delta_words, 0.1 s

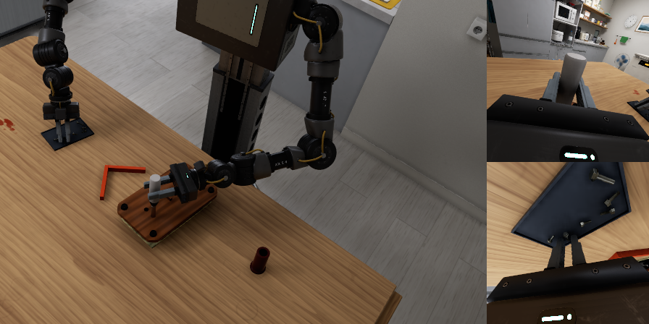R -406 1231 1140, 11 89 -45, 97 0 23, 14. L -80 1059 823, -91 3 -40, -40 0 92, 30. Base. Camera 1250, 13 73 67, 99 -17 0

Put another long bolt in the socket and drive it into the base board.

R down 2 near 1 tipaway 0 close 14 L right 1 down 6 away 1 tipaway 0 close 30 B500500500
